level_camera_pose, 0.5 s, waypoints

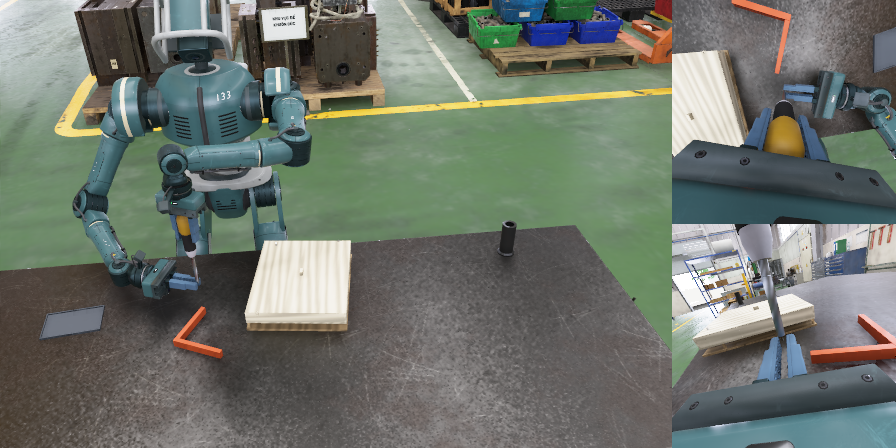R -415 971 1216, 98 6 -21, -21 -1 -98, 10. L -404 814 1213, -1 100 -1, -94 0 35, 36. Base. Camera 1035, -2 55 84, 100 4 0
R396743554598506479479499402010 L399704553499600499406500535036 B500500500

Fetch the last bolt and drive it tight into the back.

R387734556597509479479499402010 L409698547499600499406500535000
